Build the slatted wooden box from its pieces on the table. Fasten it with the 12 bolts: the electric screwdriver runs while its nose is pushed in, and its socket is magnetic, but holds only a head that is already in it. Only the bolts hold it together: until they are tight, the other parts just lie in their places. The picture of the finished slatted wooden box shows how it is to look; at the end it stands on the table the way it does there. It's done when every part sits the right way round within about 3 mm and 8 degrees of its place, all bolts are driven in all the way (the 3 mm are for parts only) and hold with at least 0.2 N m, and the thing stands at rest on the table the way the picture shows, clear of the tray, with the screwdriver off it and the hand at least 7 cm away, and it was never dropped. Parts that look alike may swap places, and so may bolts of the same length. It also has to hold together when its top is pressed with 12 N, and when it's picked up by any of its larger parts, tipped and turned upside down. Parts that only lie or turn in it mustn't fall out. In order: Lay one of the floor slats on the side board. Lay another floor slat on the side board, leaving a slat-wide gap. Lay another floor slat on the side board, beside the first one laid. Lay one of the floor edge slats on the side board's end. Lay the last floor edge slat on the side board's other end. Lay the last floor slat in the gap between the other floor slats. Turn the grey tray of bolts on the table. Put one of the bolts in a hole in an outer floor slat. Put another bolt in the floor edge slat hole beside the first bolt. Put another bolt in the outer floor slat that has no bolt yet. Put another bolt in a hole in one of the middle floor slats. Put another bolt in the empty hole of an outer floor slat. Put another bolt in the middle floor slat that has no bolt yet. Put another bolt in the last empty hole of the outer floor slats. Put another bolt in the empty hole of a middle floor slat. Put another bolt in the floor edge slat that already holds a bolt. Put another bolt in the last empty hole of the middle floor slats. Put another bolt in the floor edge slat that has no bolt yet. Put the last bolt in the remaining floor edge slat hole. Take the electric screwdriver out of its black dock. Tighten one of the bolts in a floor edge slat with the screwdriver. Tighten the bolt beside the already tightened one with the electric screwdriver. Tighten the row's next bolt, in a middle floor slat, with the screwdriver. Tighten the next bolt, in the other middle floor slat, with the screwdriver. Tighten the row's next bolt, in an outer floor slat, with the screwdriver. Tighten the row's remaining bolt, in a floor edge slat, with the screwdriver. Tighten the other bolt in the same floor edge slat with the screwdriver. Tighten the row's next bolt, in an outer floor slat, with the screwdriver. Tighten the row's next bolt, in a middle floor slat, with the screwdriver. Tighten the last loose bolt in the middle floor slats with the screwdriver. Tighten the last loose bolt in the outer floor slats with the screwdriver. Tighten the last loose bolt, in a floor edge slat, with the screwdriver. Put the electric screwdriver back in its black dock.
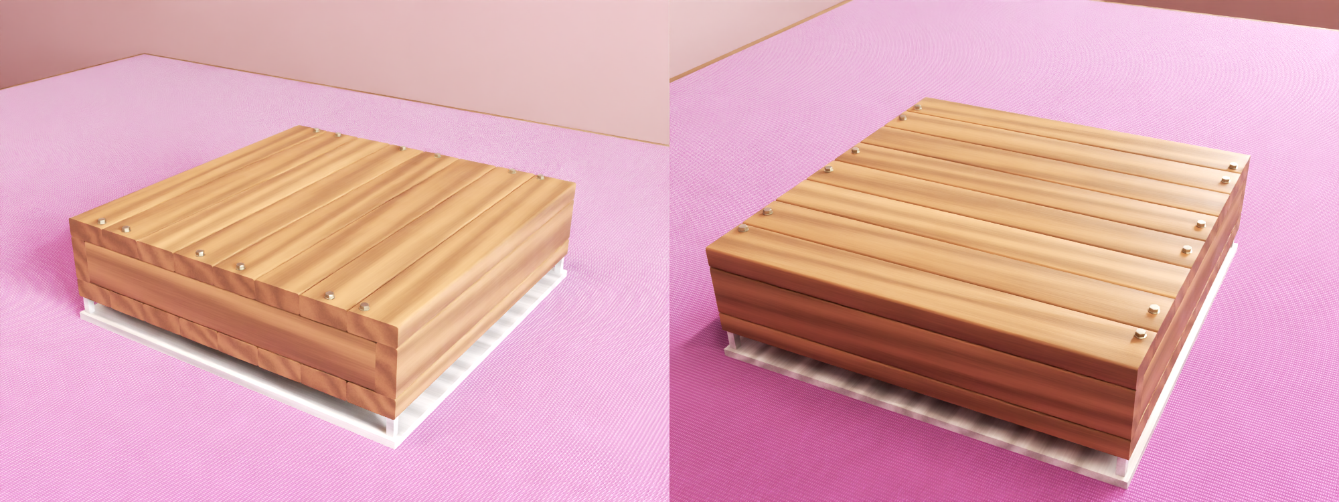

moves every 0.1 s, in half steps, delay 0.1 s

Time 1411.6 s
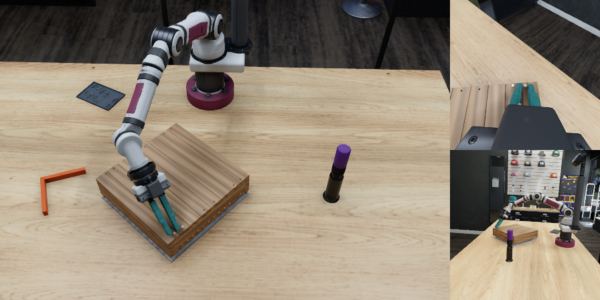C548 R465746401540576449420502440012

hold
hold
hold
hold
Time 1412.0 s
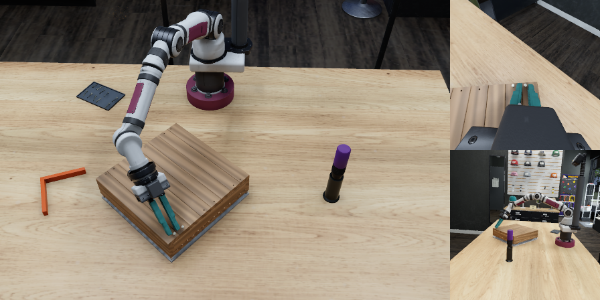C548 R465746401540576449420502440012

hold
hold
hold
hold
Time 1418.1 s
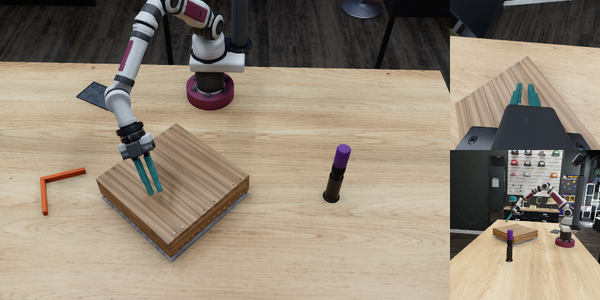C548 R452733425532578445405530488012

R454500589519552471500
R452502587519552471503
R452506587519552471500
R452506587517552471500
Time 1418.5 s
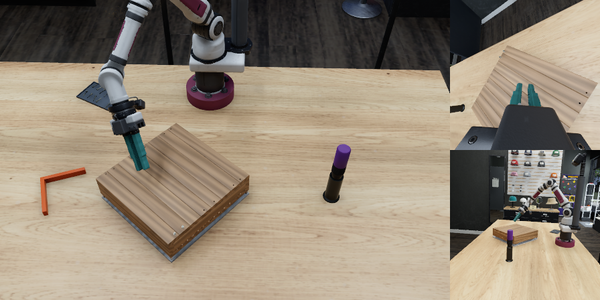C548 R442733444527578443417548528012

R452508587515552470496
R452510589515552470495
R452510589513552470500
R452510589513554470500
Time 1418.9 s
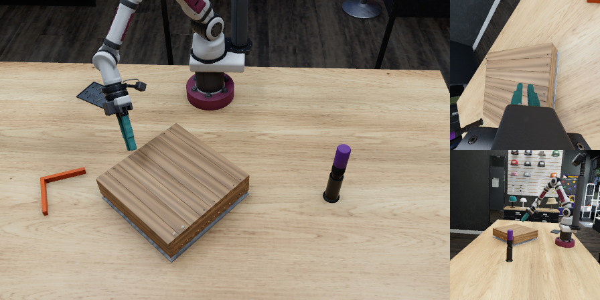C548 R432734463522578442447560560010

R452510589511554470500
R454514589511552470500
R454516587510552467500
R452516587508552467500
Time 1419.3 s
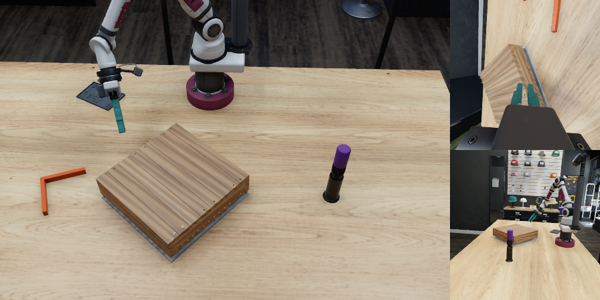C548 R422736482516578439489563577010

R450516587508552469500
R451518585508552469500
R453518585506554467500
R452518587504554468500
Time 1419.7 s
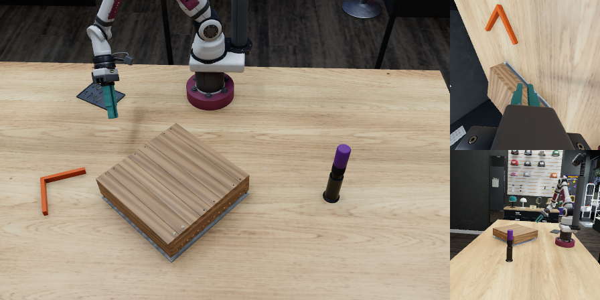C548 R411740500511577437534557575010

R452520587504554468500
R452522587504552466500
R452522587502552468500
R452524587500554467500
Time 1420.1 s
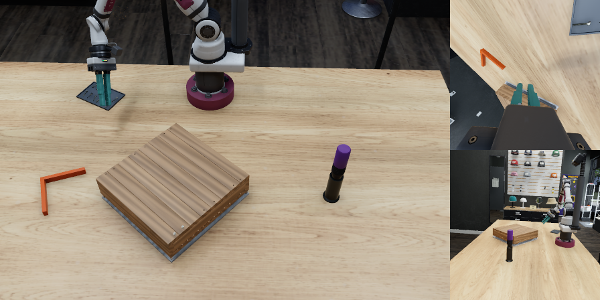C548 R401744519505575434572543554010

R450528587498554467500
R450528587498552467500
R452532589498552467500
R452538589495552469500
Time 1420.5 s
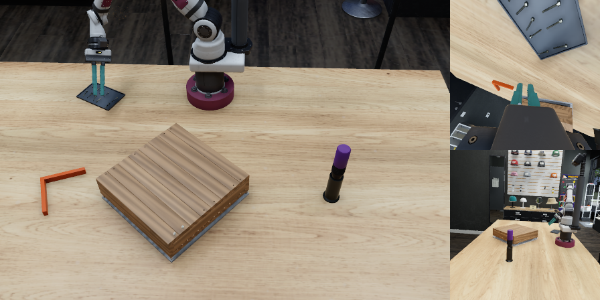C548 R391749537497573432595523521010

R456542579495548473500
R461548570496542475500
R471546550497532481500
R485538528499518492500
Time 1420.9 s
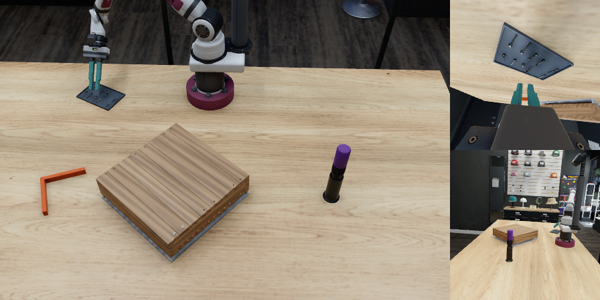C548 R382759553490571430599502488010

R494524513500508498500
R497510506
hold
hold
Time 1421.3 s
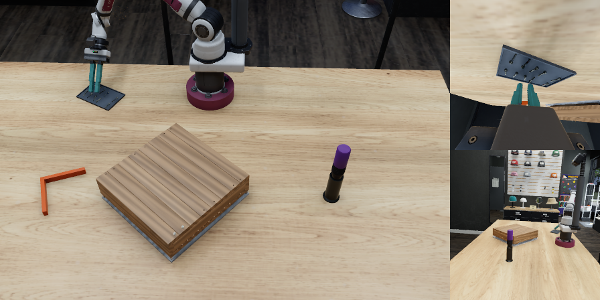C548 R381763556488571431598500483010

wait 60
R500502500
R500510500
R498518500500502500500
R498518500
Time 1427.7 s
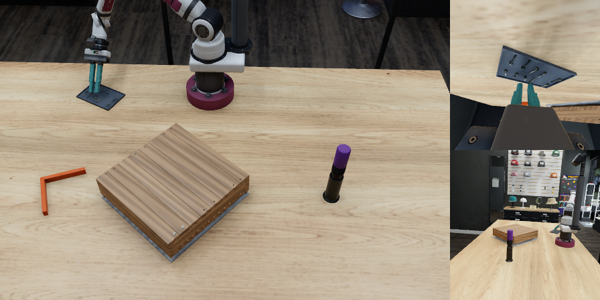C548 R381764556488571431598500483010

R500514502
R500512502
R500510500
hold
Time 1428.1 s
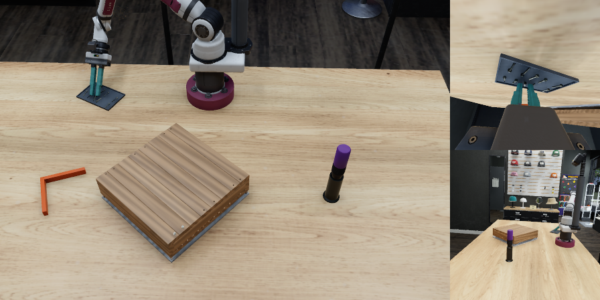C548 R381767556487571431598500482010

hold
hold
R500500500500500500490
hold
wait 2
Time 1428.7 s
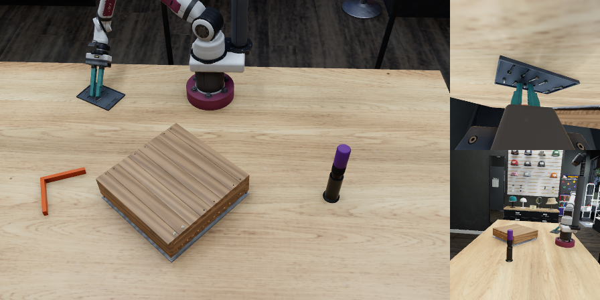C548 R381768556487571431598500482007

hold
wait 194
R500496500
R500480500
R507462493499498494500
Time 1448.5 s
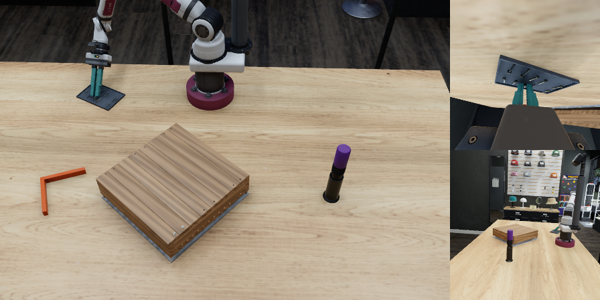C548 R381767556487571431598500482006

R525444476497494481500
R542436459498490467500
R557436443502486456500
R568442435505484448500
